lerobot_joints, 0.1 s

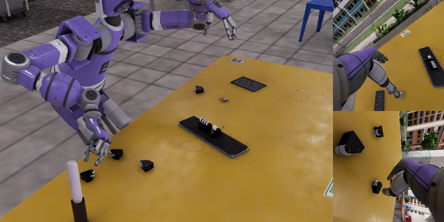R joints 92 99 -82 126 18 -65 42, 418 -531 63, -2 -71 -70, 100 -3 1, 17, tips 15 24 125, 15 70 125, 6 43 74, -10 41 66. L joints 125 26 -46 95 57 -115 49, 572 108 341, 0 0 -100, -100 0 0, 96, tips 15 12 123, 21 -106 124, 4 -106 125, -13 -107 122. Torso joints 303. Base. Camera 1310 -1400 905, -49 73 -48, 84 54 -3
{"right_j1.pos": 91.7, "right_j2.pos": 99.0, "right_j3.pos": -81.8, "right_j4.pos": 125.8, "right_j5.pos": 18.0, "right_j6.pos": -65.0, "right_j7.pos": 41.9, "right_grip.pos": 18, "right_thumb_x.pos": 15.4, "right_thumb_y.pos": 24.4, "right_thumb_z.pos": 124.6, "right_index_x.pos": 15.2, "right_index_y.pos": 69.5, "right_index_z.pos": 125.3, "right_middle_x.pos": 6.1, "right_middle_y.pos": 43.0, "right_middle_z.pos": 73.9, "right_ring_x.pos": -9.9, "right_ring_y.pos": 40.6, "right_ring_z.pos": 65.9, "left_j1.pos": 125.0, "left_j2.pos": 25.6, "left_j3.pos": -45.8, "left_j4.pos": 95.1, "left_j5.pos": 56.6, "left_j6.pos": -115.2, "left_j7.pos": 48.9, "left_grip.pos": 100, "left_thumb_x.pos": 15.0, "left_thumb_y.pos": 12.0, "left_thumb_z.pos": 123.1, "left_index_x.pos": 21.1, "left_index_y.pos": -105.7, "left_index_z.pos": 124.2, "left_middle_x.pos": 4.0, "left_middle_y.pos": -106.2, "left_middle_z.pos": 125.3, "left_ring_x.pos": -12.5, "left_ring_y.pos": -106.9, "left_ring_z.pos": 121.5, "t1.pos": 303.5, "forward.pos": 0.0, "left.pos": 0.0, "turn_left.pos": 0.0}

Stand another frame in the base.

{"right_j1.pos": 91.1, "right_j2.pos": 98.2, "right_j3.pos": -82.5, "right_j4.pos": 125.4, "right_j5.pos": 16.8, "right_j6.pos": -65.0, "right_j7.pos": 43.1, "right_grip.pos": 18, "right_thumb_x.pos": 15.3, "right_thumb_y.pos": 24.6, "right_thumb_z.pos": 124.6, "right_index_x.pos": 15.2, "right_index_y.pos": 69.7, "right_index_z.pos": 125.7, "right_middle_x.pos": 6.1, "right_middle_y.pos": 43.2, "right_middle_z.pos": 74.2, "right_ring_x.pos": -9.9, "right_ring_y.pos": 40.6, "right_ring_z.pos": 66.0, "left_j1.pos": 125.0, "left_j2.pos": 25.6, "left_j3.pos": -45.8, "left_j4.pos": 95.1, "left_j5.pos": 56.6, "left_j6.pos": -115.1, "left_j7.pos": 48.9, "left_grip.pos": 100, "left_thumb_x.pos": 15.0, "left_thumb_y.pos": 12.0, "left_thumb_z.pos": 123.1, "left_index_x.pos": 21.1, "left_index_y.pos": -105.7, "left_index_z.pos": 124.2, "left_middle_x.pos": 4.0, "left_middle_y.pos": -106.2, "left_middle_z.pos": 125.3, "left_ring_x.pos": -12.5, "left_ring_y.pos": -106.9, "left_ring_z.pos": 121.5, "t1.pos": 303.5, "forward.pos": 0.0, "left.pos": 0.0, "turn_left.pos": 0.0}
